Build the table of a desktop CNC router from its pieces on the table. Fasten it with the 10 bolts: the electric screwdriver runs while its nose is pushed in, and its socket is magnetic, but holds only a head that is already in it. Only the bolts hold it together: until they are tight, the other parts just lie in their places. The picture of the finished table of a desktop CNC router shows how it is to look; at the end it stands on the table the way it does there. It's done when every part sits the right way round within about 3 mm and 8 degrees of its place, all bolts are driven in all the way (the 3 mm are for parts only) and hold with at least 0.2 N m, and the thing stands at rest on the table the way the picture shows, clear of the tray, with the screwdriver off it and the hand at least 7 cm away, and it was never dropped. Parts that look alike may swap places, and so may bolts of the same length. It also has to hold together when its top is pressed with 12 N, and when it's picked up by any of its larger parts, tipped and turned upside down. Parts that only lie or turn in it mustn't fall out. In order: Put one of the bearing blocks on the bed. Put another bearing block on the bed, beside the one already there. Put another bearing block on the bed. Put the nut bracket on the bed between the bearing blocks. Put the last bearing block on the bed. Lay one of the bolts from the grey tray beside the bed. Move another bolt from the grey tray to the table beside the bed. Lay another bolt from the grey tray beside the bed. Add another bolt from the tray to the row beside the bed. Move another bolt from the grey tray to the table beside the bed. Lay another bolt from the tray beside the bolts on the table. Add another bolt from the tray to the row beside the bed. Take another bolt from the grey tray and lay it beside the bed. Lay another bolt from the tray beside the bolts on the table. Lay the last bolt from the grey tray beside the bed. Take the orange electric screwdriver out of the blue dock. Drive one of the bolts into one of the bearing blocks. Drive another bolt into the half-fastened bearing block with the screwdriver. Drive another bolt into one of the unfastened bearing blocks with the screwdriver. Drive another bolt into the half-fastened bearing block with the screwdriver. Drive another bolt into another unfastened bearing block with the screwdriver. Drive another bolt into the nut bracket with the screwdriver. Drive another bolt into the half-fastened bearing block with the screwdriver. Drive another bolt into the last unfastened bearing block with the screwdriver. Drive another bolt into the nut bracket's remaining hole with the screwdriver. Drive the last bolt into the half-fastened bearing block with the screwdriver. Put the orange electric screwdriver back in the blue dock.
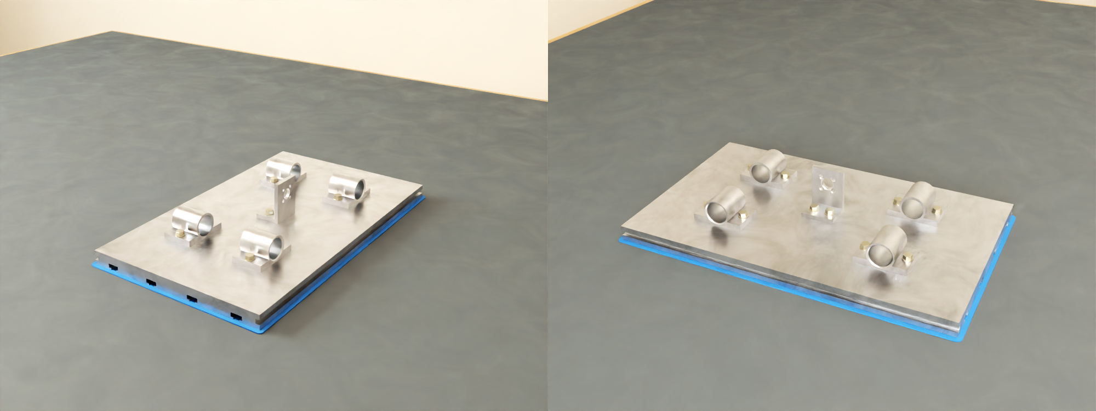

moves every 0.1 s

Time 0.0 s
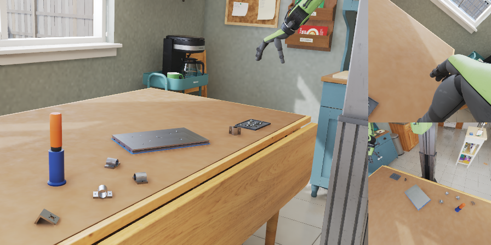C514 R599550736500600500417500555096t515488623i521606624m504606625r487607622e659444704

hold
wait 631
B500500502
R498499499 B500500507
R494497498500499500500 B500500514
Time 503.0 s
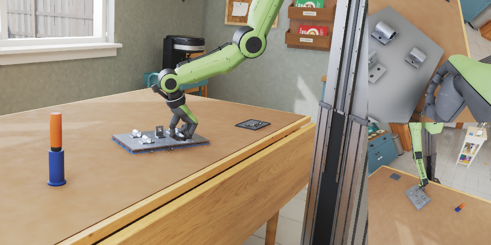C514 R502612607480597483583526550000t517538606i520552608m506545563r490543556e554524605

R498509494
R499503498
hold
hold
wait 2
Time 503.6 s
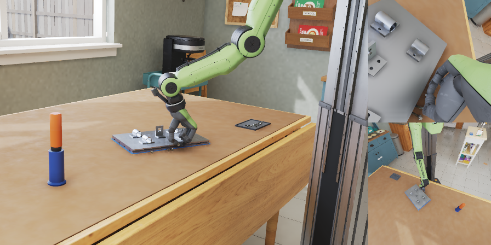C514 R501615605478596482582528550000t517538606i520552608m506545563r490543556e553523604

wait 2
R500501501
R499503501
R499504501
R500504501
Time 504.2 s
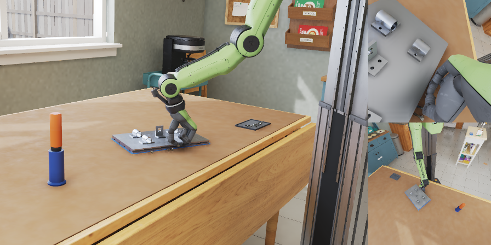C514 R501616605478596482582528550000t517538606i520552608m506545563r490543556e552523604

R500504501
hold
R500502500
Rt500504499e497496499
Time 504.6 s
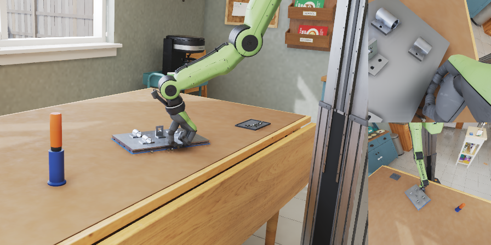C514 R501617606478596482582528550000t517538606i520552608m506545563r490543556e551523604

R500501500t500502500i500498499e497497499
Rt500499500i500501500
Rt500498500i500502500
Rt500496500i500503500
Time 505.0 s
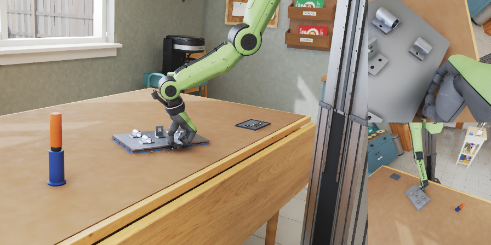C514 R501617606478596482582528550000t517538606i520552608m506545563r490543556e550522604

Ri500504500
Rt500499500
Ri500504501
hold
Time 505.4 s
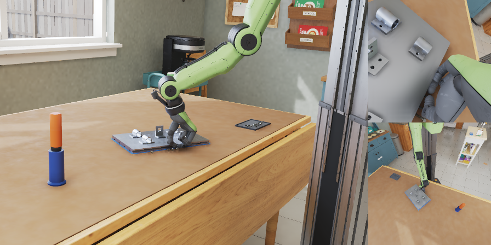C514 R501617606478596482582528550000t517535606i520555607m506545563r490543556e550522604

hold
Ri500503501
hold
hold
hold
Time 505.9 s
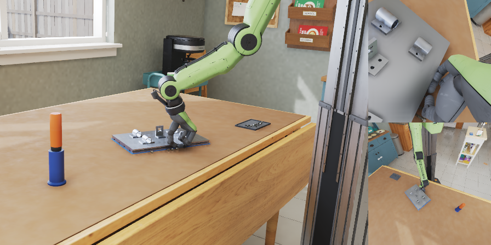C514 R501617606479596482582528550000t517535606i520556608m506545563r490543556e550522604

hold
hold
Ri499502502
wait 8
Ri500502500
Ri501502500
hold
hold
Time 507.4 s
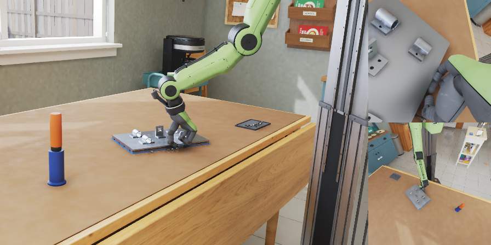C514 R501617606479596482582528550000t517535606i520557608m506545563r490543556e550522604

hold
hold
hold
hold
Ri499502501
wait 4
Ri500502502
hold
hold
Ri500501501
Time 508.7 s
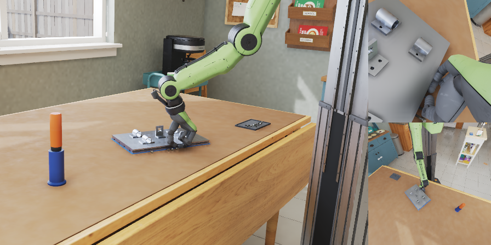C514 R501617606479596482582528550000t517535606i520556608m506545563r490543556e550522604

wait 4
Ri500501500
hold
hold
hold
R502497500
R504491501501500500500
R509487505501500499500t500499500i499504500m500499505r500498504
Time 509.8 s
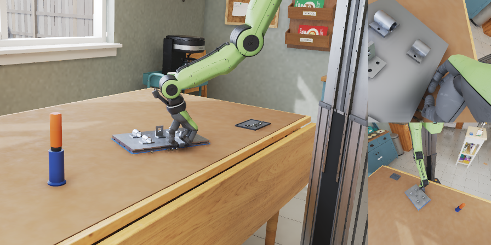C514 R502616606479596483582527550001t517535606i520557608m506545563r490543556e553523605

R515485510502500498500i499502500m500498507r500497506
R521485517503499498500t500498500i499503499m500499508r500498508
R523485523504498499500m500500506
R524483530505497501500m500500505r500500504
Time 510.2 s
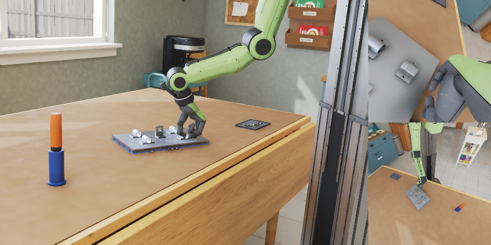C514 R510609613481597487582523552003t517534606i519561608m506544571r490540563e564525610

R524480535506495502500
R524476538507494502500
R522474539507492503500r500500501
R520473539507491504500
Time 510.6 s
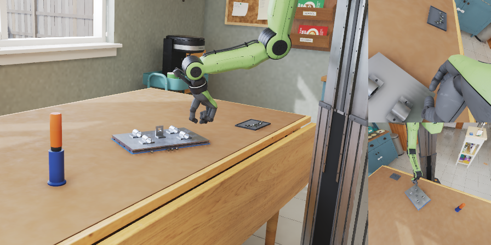C514 R520599630478597494576521561004t517534606i518561608m506543574r490540565e580524623

R520472538508490504500
R521470538508489503500
R523469537509489502500
R524471534509491501500
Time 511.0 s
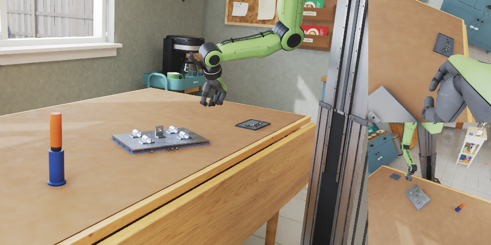C514 R528586646473596502564516575004t517533606i518561608m506543574r490540566e594516640

R525475531509493500500
R527479527508496500500
R527483523508499499500
R526487520507502499500
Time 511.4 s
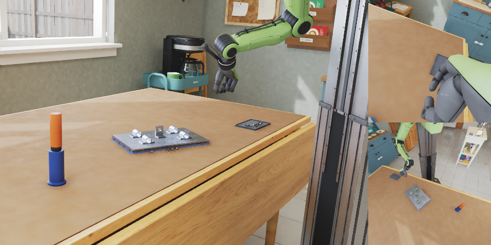C514 R539577658473595512559507581004t517533606i518561608m506543574r490540566e603505653

R524490517506504499500
R522492514506504499500
R519493512505504499500
R512495508503503499500
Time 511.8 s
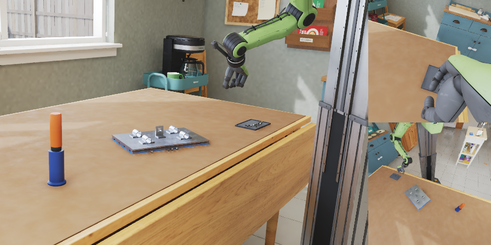C514 R548573666474594521563500578004t517533606i518561608m506543574r490540566e607498658

hold
hold
hold
R500500500500500500500
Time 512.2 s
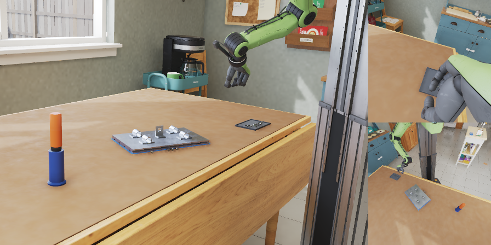C514 R549573666475594523564498577004t517533606i518561608m506543574r490540566e607498659

hold
R500503500
R500509499e500510499
R500517499e500519500
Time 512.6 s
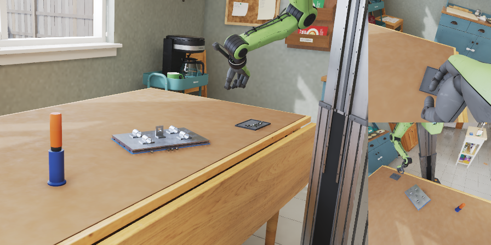C514 R549576666475594523564499577004t517533606i518561608m506543574r490540566e607499659

R500524499e500526500
R500528500e500529500
R500530500e500531500
R500529499e500532501
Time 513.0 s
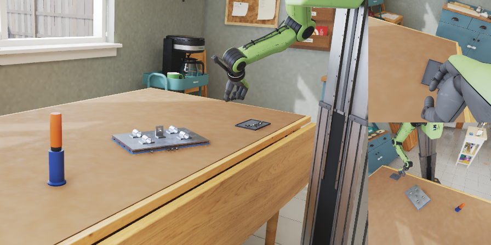C514 R549588667475594522564499577004t517533606i518561608m506543574r490540566e607510658

R500526499e500531503
R500521499e500526504
R501513499e501519504
hold
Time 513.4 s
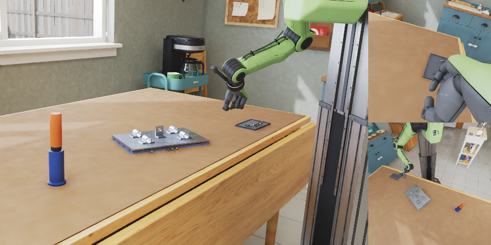C514 R550596666475594523564499577004t517533606i518561608m506543574r490540566e607520659

hold
hold
hold
hold
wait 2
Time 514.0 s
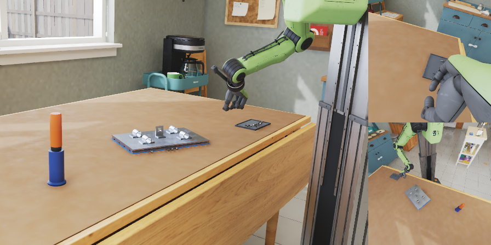C514 R550595666475594523564499577004t517533606i518561608m506543574r490540566e607520659

hold
R503502501
R509507504499499499500
R515511508499497498500
R520512512499496497500
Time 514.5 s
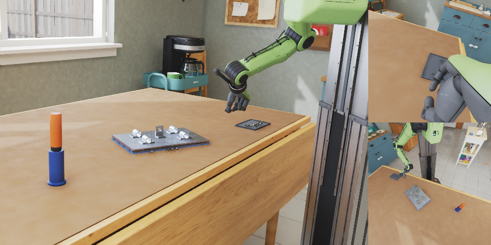C514 R553598668476595521562498578004t517533606i518561608m506543574r490540566e609519659

R523513517499495496500
R526514521500493494500
R527513525500492493500
R526512527499490493500
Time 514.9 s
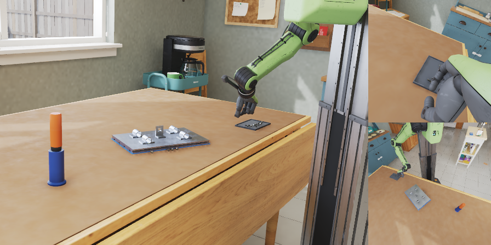C514 R563604677482597519554494584004t517533606i518561608m506543574r490540566e612513663

R524512527498490494500
R523512524497490495500
R521512519496491496500
R519512515495492498500
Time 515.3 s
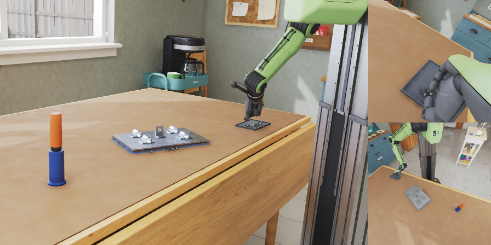C514 R573609688487598512541494591004t517533606i518561608m506543574r490540566e614507666

R517511511495494499500
R515509506495495500500
R511506502496497500500
R506503501
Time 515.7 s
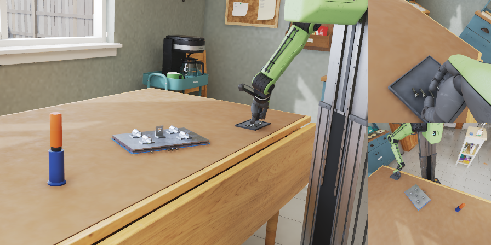C514 R579614691487599505534500594004t517533606i518561608m506543574r490540566e616504667

hold
R500500499500500500500
hold
hold
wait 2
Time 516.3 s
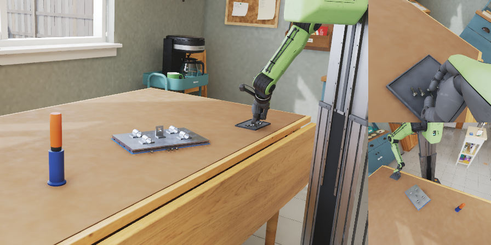C514 R580614691487599504534500594004t517533606i518561608m506543574r490540566e616504667

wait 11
R499501501
R496503505
R494506507500499501500
R494507507
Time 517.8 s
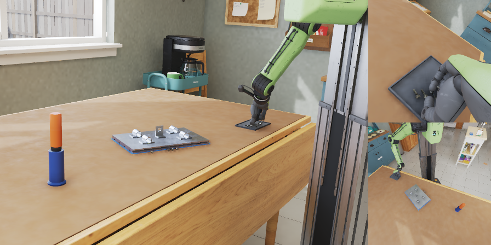C514 R578615693487599504533501594004t517533606i518561608m506543574r490540566e615505666

R495507505
R498505502
R499504500
R500503500
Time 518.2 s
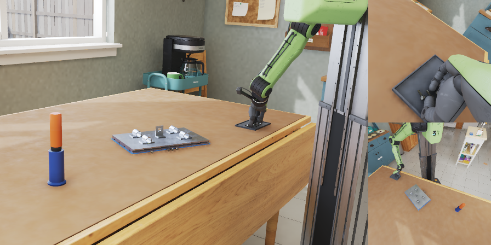C514 R577618694486599504533501594004t517533606i518561608m506543574r490540566e614508665

hold
Ri499499500
hold
hold
